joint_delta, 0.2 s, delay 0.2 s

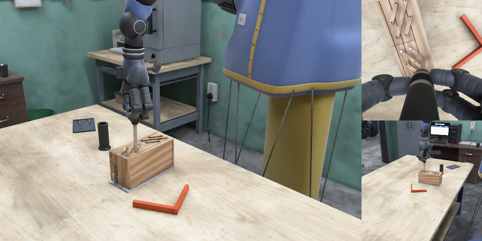R joints 114 1 -115 102 -63 17 95, 667 170 228, 4 -3 -100, -8 100 -3, 16, tips 0 -24 158, 15 18 158, -15 11 159. Torso joints 704. Base. Camera 939 1100 593, -39 -85 -37, -91 41 0

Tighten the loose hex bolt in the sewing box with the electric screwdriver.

R498498498501500496502485t500513494i500487495m500494497
